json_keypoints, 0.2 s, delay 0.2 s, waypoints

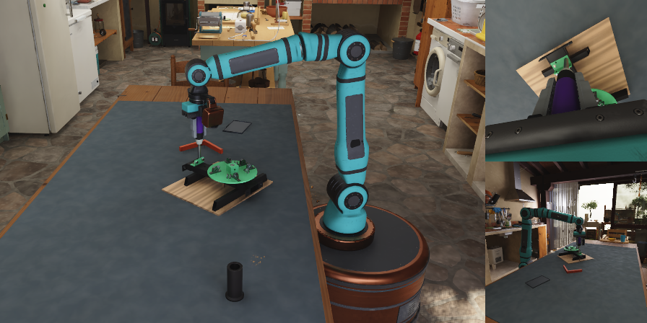R 643 144 178, 0 1 -100, -77 -64 -1, 29. Base. Camera 379 1782 846, 6 -90 -43, -100 -7 1
{"arm": {"points": [642.9, 143.7, 298.2, 662.4, 160.3, 178.4, 624.5, 128.5, 178.0]}, "base": [0.0, 0.0, 0.000]}

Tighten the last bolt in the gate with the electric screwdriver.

{"arm": {"points": [644.2, 144.2, 301.4, 651.9, 150.4, 181.4, 636.4, 137.3, 181.4]}, "base": [0.2, -0.4, 0.000]}
